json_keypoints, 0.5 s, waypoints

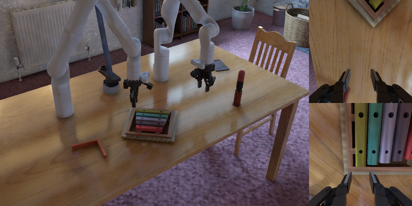R 302 -36 93, 0 1 -100, 72 -69 0, 42. L 469 293 153, 0 0 -100, -100 -2 0, 48. Camera 1621 -916 1126, -66 51 -55, 60 80 2
{"right": {"points": [301.4, -36.8, 212.8, 279.4, -14.5, 92.9, 324.0, -57.2, 92.7]}, "left": {"points": [469.0, 293.1, 273.2, 435.2, 292.2, 153.1, 503.2, 293.4, 153.3]}}

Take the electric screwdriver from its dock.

{"left": {"points": [502.9, 281.8, 307.8, 457.8, 312.0, 193.6, 537.4, 316.8, 191.3]}}
